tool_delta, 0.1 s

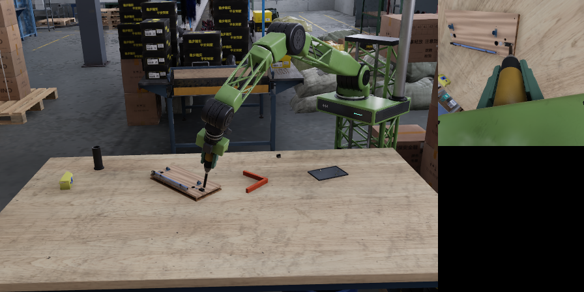R -64 682 1548, -18 93 32, 87 31 -39, 34. Base. Camera 845, -1 37 93, 100 3 0

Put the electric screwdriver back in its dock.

R508483477493495500490 B500500500
